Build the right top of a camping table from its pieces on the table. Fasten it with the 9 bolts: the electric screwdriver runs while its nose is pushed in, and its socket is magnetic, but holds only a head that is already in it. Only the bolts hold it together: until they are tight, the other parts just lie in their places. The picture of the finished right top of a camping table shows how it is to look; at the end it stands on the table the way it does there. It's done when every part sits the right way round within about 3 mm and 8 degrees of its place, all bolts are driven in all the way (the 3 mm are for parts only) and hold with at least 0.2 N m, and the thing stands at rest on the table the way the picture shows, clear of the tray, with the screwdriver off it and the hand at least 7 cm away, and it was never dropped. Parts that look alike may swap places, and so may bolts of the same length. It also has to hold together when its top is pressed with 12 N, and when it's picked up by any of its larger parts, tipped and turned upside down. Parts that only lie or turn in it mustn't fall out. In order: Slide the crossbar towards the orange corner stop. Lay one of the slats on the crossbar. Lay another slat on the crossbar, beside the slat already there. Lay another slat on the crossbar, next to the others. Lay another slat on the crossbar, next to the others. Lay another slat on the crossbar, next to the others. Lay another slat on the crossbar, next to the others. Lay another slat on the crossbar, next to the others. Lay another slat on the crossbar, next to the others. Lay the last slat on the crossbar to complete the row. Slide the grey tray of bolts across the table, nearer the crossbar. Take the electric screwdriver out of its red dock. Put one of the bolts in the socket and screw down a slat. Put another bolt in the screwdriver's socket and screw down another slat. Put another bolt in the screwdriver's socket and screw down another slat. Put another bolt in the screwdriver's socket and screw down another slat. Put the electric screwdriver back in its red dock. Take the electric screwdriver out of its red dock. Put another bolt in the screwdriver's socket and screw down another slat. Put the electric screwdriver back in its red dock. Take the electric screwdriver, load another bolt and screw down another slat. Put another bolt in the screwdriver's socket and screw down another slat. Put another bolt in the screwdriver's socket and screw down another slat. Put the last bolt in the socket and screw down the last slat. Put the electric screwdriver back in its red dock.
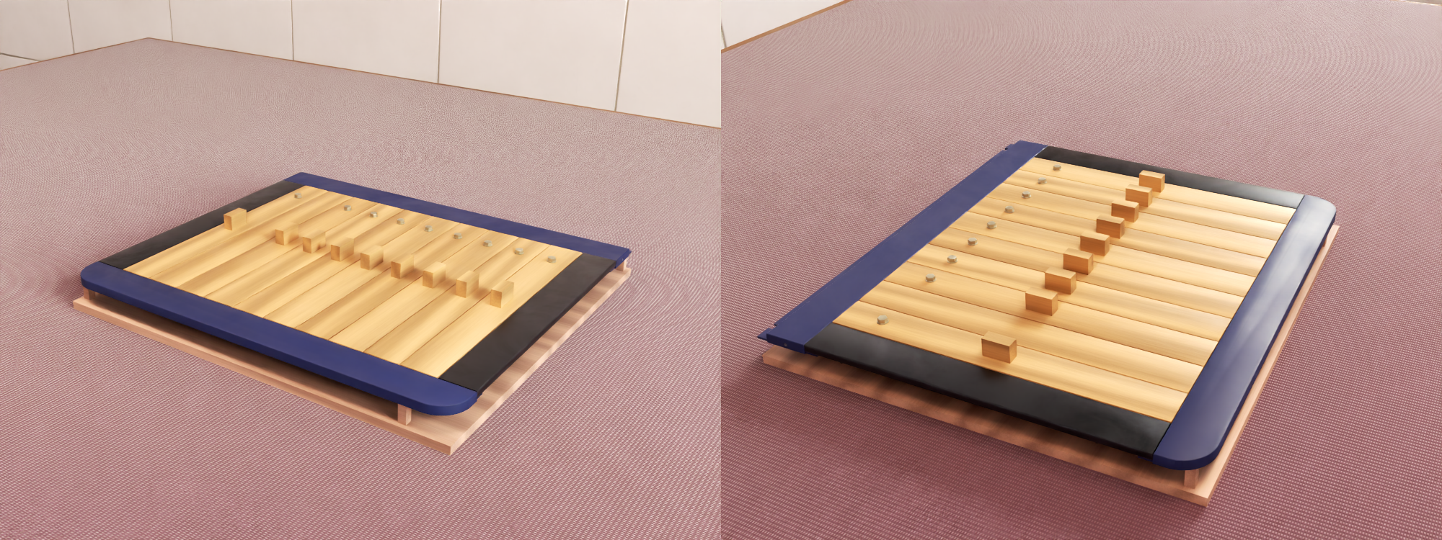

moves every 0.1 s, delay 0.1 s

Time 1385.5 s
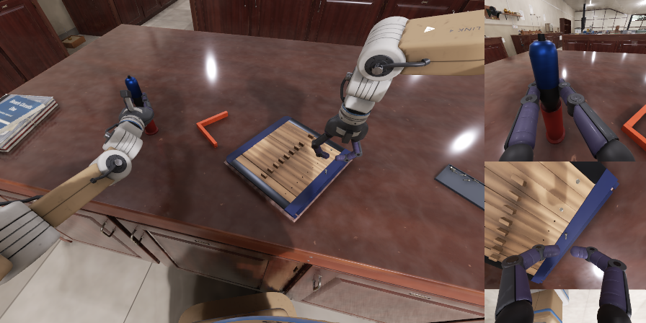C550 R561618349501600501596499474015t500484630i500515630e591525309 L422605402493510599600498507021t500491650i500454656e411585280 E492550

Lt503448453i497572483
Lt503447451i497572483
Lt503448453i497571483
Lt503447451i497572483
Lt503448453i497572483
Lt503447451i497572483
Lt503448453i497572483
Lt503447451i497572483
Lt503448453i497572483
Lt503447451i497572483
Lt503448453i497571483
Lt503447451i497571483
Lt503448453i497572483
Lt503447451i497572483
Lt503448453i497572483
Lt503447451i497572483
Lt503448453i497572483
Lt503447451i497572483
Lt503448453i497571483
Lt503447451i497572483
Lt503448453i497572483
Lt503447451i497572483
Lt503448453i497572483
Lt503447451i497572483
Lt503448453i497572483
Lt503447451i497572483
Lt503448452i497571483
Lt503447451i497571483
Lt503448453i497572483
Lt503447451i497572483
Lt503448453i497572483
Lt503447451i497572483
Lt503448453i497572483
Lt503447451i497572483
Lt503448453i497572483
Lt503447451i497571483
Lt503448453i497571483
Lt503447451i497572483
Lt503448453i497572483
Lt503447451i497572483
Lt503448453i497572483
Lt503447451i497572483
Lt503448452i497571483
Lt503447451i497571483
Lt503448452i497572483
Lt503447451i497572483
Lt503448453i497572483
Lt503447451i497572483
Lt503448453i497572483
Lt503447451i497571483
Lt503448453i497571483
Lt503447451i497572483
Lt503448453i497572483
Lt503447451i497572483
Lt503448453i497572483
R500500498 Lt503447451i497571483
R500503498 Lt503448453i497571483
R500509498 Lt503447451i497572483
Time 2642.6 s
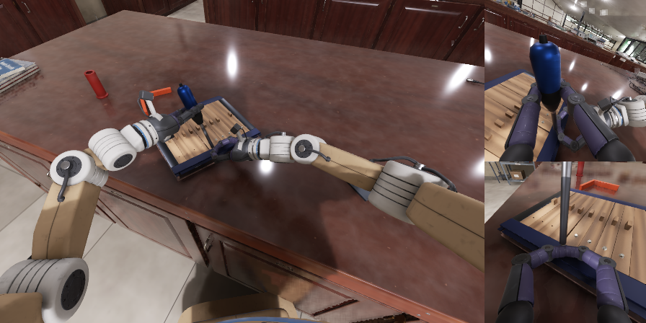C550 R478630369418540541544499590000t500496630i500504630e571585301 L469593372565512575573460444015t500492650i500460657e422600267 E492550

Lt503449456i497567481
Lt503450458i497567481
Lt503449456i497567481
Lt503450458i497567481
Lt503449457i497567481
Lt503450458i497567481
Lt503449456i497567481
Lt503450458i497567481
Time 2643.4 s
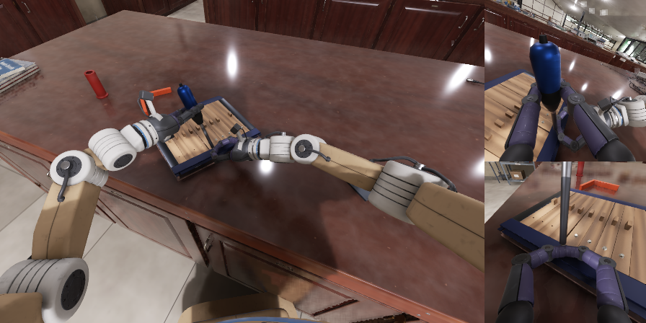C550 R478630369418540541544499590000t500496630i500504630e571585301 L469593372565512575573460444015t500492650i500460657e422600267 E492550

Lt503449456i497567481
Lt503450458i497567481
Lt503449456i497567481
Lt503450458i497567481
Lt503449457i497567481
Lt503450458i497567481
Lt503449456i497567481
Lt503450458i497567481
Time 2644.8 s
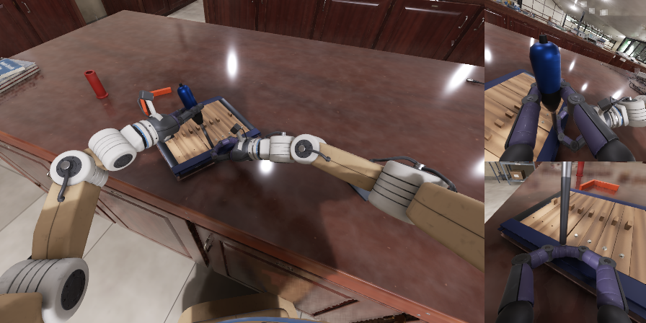C550 R478630369418540541544499590000t500496630i500504630e571585301 L469593372565512575573460444015t500492650i500460657e422600267 E492550

Lt503449456i497567481
L501498498t503450458i497567481
Lt503449456i497567481
Lt503450458i497567481
Lt503449457i497567481
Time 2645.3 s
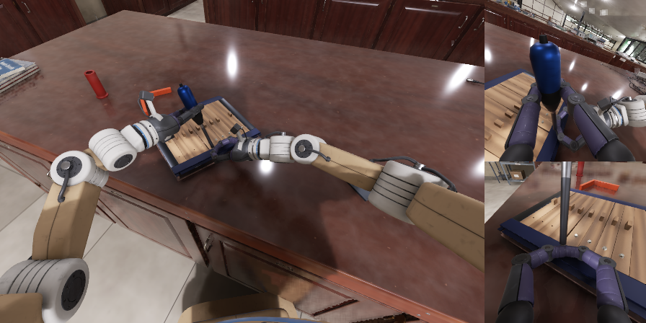C550 R478630369418540541544499590000t500496630i500504630e571585301 L469593372565512575573460444015t500492650i500460657e422601267 E492550

L500499499t503450458i497567481
Lt503449456i497567481
Rt500509494i500485490 Lt503450458i497567481
Lt503449456i497567481
Lt503450458i497567481
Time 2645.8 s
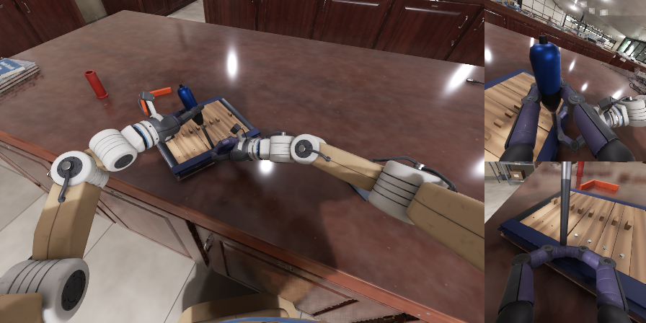C550 R478630369418540541544499590000t500496629i500504630e571585301 L469594372565512575573460444015t500492650i500460657e422601267 E492550

Rt500508494i500486490 Lt503449456i497567481
Lt503450458i497567481
Rt500509494 Lt503449457i497567481
Ri500485489 Lt503450458i497567481
Lt503449456i497567481
Ri500485490 Lt503450458i497567481
Lt503449456i497567481
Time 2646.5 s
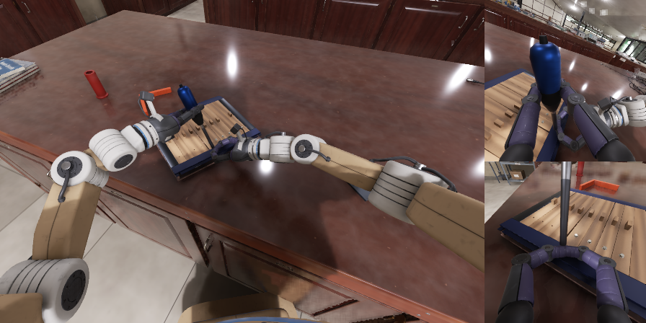C550 R478630369418540541544499590000t500497629i500504630e571585301 L469594372565512575573460444015t500492650i500461657e422601267 E492550

Lt503450458i497567481
Lt503449456i497567481
Lt503450458i497567481
Lt503450457i497567481
Rt500509494i500485489 Lt503450458i497567481
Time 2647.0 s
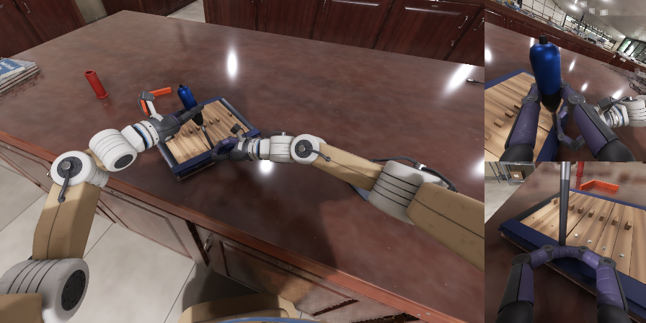C550 R478630369418540541544499590000t500497629i500504630e571585301 L469594372565512575573460444015t500491650i500460657e422601267 E492550

Lt503450457i497567481
Ri500484489 Lt503450458i497567481
Lt503450457i497567481
Lt503451458i497567481
Ri500485489 Lt503450457i497567481
Lt503451458i497567481
Lt503450457i497567481
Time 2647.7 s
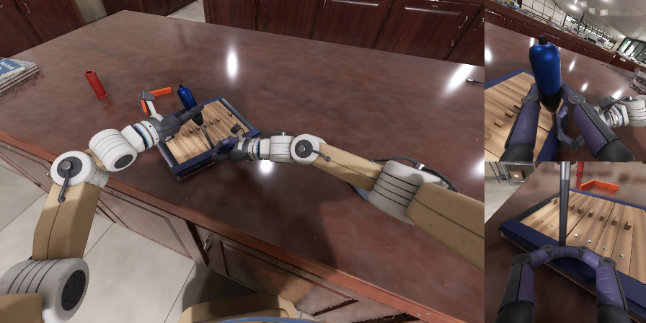C550 R478630369418540541544499590000t500497629i500504630e571585301 L469594372565512575573460444014t500491650i500460657e422601266 E492550

Ri500484489 Lt503451459i497567481
Lt503450457i497567481
Lt503451459i497567481
Ri500485489 Lt503450458i497567481
Lt503451459i497567481
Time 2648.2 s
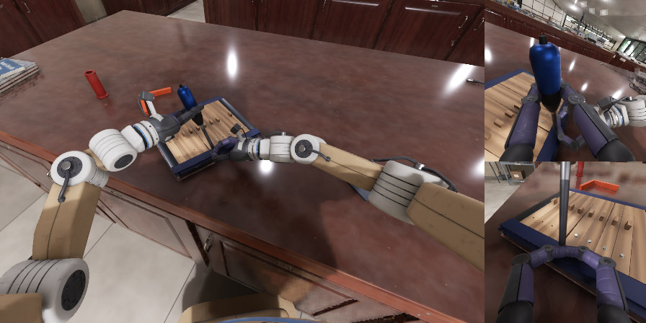C550 R478630369418540541544499590000t500497629i500504630e571585301 L469594372565512575573460444014t500491650i500460657e422601266 E492550

Lt503450458i497567481
Ri500484489 Lt503451459i497567481
Lt503450458i497567481
Lt503451459i497567481
Ri500485489 Lt503450458i497567481
Lt503451459i497567481
Lt503450458i497567481
Ri500484489 Lt503451459i497567481
Lt503450458i497567481
Lt503451459i497567481
Ri500485489 Lt503450458i497567481
Lt503451459i497567481
Lt503450458i497567481
Ri500484489 Lt503451459i497567481
Lt503450458i497567481
Lt503451459i497567481
Ri500485489 Lt503450458i497567481
Lt503451459i497567481
Lt503450458i497567481
Ri500484489 Lt503451459i497567481
Lt503450458i497567481
Lt503451459i497567481
Ri500485489 Lt503450458i497567481
Lt503451459i497567481
Lt503450458i497567481
Ri500484489 Lt503451459i497567481
Lt503450458i497567481
Lt503451459i497567481
Ri500485489 L500497499t503450458i497567481
L500496499t503451459i497567481
L500495499t503450458i497567481
Ri500484489 Lt503451459i497567481
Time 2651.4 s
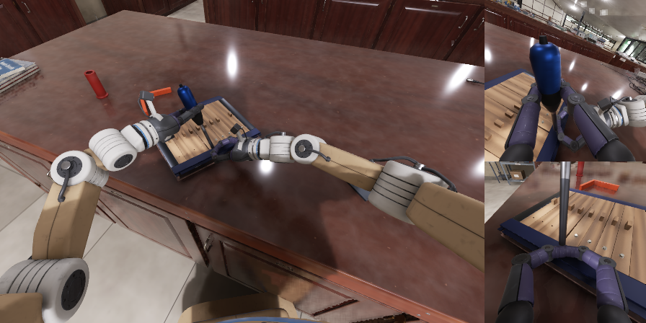C550 R478630369418540541544499590000t500497629i500504630e571585301 L469593372565512575573460444014t500491650i500461657e422600267 E492550

Lt503450458i497567481
L500497499t503451459i497567481
Ri500485489 Lt503450458i497567481
R500497498 Lt503451459i497567481
Lt503450458i497567481
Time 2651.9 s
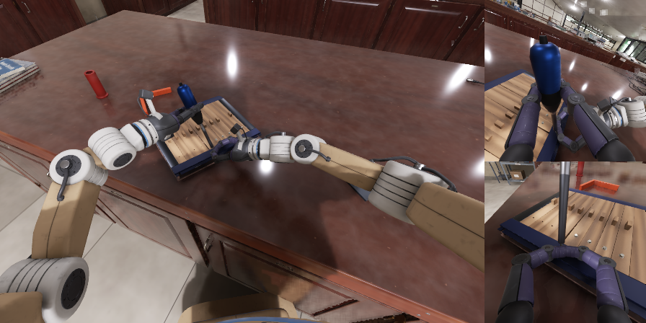C550 R478630369418540541544499590000t500497629i500504630e571585301 L469593372565512575573460444014t500491650i500461657e422600267 E492550

R500499499i500484489 Lt503451459i497567481
Lt503450458i497567481
Lt503451459i497567481
R501497498 Lt503450458i497567481
Ri500485489 Lt503451459i497567481
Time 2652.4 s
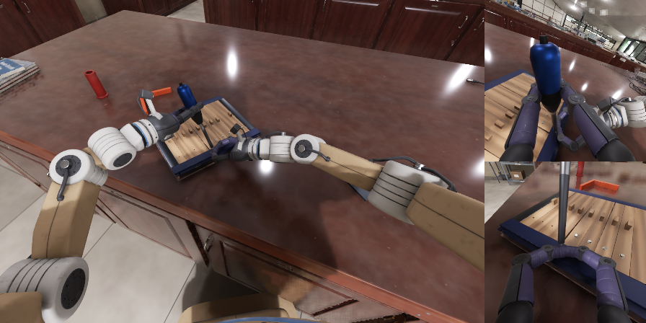C550 R478630369418540541544499590000t500497629i500504630e571585301 L469593372565512575573460444014t500491650i500461657e422600267 E492550

Lt503450458i497567481
R500499499 Lt503451459i497567481
Ri500484489 Lt503450458i497567481
Lt503451459i497567481
Lt503450458i497567481
